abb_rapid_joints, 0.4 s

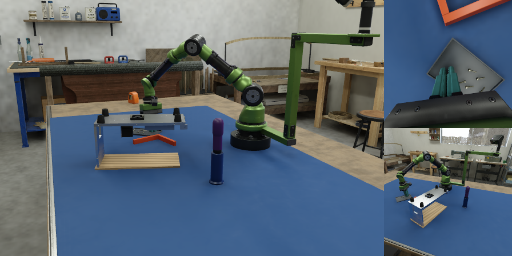R joints 31 47 -21 87 5 68 3, 342 -317 17, -2 14 -99, 99 14 0, 6. Camera 768 1223 473, -36 -89 -27, -93 38 1
MoveAbsJ [31.0,46.6,-20.9,86.6,4.7,68.0,2.6], vmax, fine, tool0;
g_MoveTo 6.2;

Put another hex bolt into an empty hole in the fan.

MoveAbsJ [30.7,45.0,-21.4,86.4,3.3,70.1,2.4], vmax, fine, tool0;
g_MoveTo 5.9;
